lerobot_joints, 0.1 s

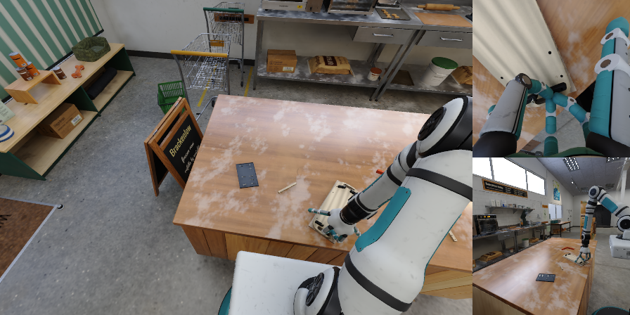R joints 28 39 133 21 8 154, 374 -152 29, 3 4 -100, -92 39 -1, 2, tips 0 -9 132, 109 -36 133, 6 8 133, -6 7 133, -104 -34 137. Torso joints 720. Base. Camera 17 197 900, 61 9 -78, 15 -99 0
{"j1.pos": 27.9, "j2.pos": 39.1, "j3.pos": 133.1, "j4.pos": 21.3, "j5.pos": 8.1, "j6.pos": 153.8, "grip.pos": 1, "thumb_x.pos": 0.0, "thumb_y.pos": -8.7, "thumb_z.pos": 131.7, "index_x.pos": 108.9, "index_y.pos": -35.5, "index_z.pos": 132.8, "middle_x.pos": 6.0, "middle_y.pos": 7.6, "middle_z.pos": 132.6, "ring_x.pos": -5.9, "ring_y.pos": 7.0, "ring_z.pos": 133.1, "little_x.pos": -103.8, "little_y.pos": -34.0, "little_z.pos": 137.1, "t1.pos": 720.0, "forward.pos": 0.0, "left.pos": 0.0, "turn_left.pos": 0.0}

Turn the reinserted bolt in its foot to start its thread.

{"j1.pos": 28.0, "j2.pos": 38.4, "j3.pos": 133.1, "j4.pos": 20.3, "j5.pos": 9.2, "j6.pos": 130.2, "grip.pos": 3, "thumb_x.pos": 0.0, "thumb_y.pos": -10.7, "thumb_z.pos": 131.7, "index_x.pos": 109.7, "index_y.pos": -35.4, "index_z.pos": 132.4, "middle_x.pos": 6.8, "middle_y.pos": 8.4, "middle_z.pos": 132.2, "ring_x.pos": -6.8, "ring_y.pos": 7.8, "ring_z.pos": 132.8, "little_x.pos": -105.2, "little_y.pos": -34.2, "little_z.pos": 136.6, "t1.pos": 720.0, "forward.pos": -0.1, "left.pos": 0.1, "turn_left.pos": 0.0}
